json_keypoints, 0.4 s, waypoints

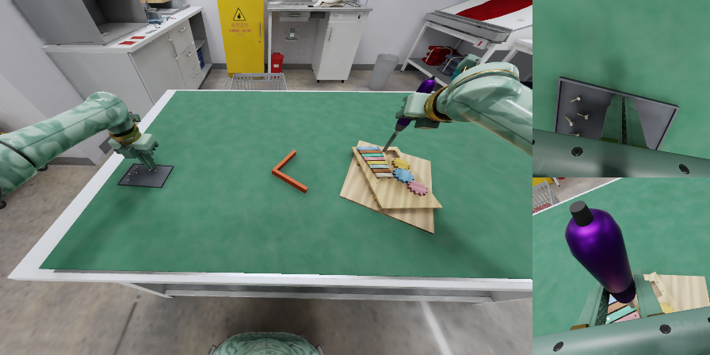R 674 -401 186, 75 -19 -63, -24 -97 0, 31. L 642 399 15, 4 0 -100, -5 -100 0, 2. Base. Head 0 50. Camera 214 0 456, 65 0 -76, 0 -100 0
{"right": {"points": [583.3, -378.8, 261.5, 679.9, -376.5, 186.0, 667.6, -425.6, 185.8]}, "left": {"points": [637.7, 399.4, 135.3, 641.8, 388.5, 15.3, 642.8, 410.1, 15.4]}, "base": [0.0, 0.0, 0.000], "head": [0.001, 0.867]}

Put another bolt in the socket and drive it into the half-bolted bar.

{"right": {"points": [584.4, -378.3, 259.4, 677.4, -390.6, 183.9, 672.5, -410.5, 183.9]}, "left": {"points": [637.5, 399.3, 132.6, 641.5, 389.2, 12.7, 642.4, 409.1, 12.7]}, "base": [-0.1, 0.0, 0.000]}
